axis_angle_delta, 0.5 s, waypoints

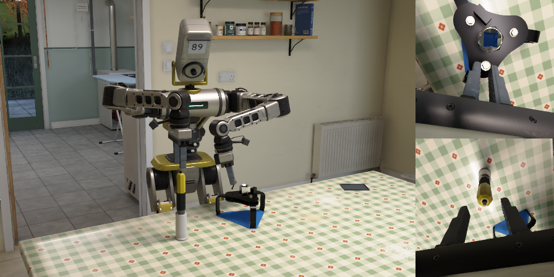R 537 -195 272, 0 1 -100, -100 -3 0, 50. L 424 45 148, 9 23 -97, 92 -39 0, 14. Base. Camera 1985 -624 703, -92 33 -23, 34 94 0

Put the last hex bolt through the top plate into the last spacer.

right position: 0.0 0.0 0.0
left position: 0.1 0.2 -1.6; rotation: -0.74 0.68 -0.01 0.5; gripper: 0.0
base: 0.0 0.0 0.0
